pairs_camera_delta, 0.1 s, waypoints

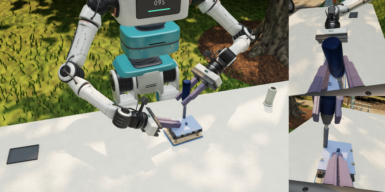R 136 117 1124, 84 14 52, 38 54 -75, 2. L 151 16 1104, -73 68 -3, -51 -51 70, 33. Base. Camera 831, 0 -80 -60

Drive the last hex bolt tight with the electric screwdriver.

R: position x=-2 y=+5 z=+5 rotation rx=-0.2 ry=-0.7 rz=+0.8 grip=+4 | L: position x=-1 y=-9 z=-7 rotation rx=-0.1 ry=-0.7 rz=+0.2 grip=-10 | base forward=+0 left=+0 turn_left=+0.0
